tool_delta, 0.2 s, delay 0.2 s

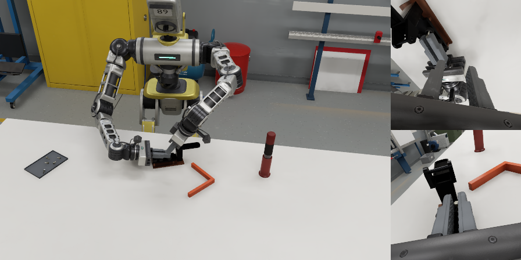R -93 1000 1203, 97 17 15, 15 0 -99, 8. L -72 907 1127, -46 87 20, -40 0 -92, 32. Base. Camera 1055, 1 59 81, 100 -2 0

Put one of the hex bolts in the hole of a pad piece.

R498499497500500500492 L500500500 B500500500
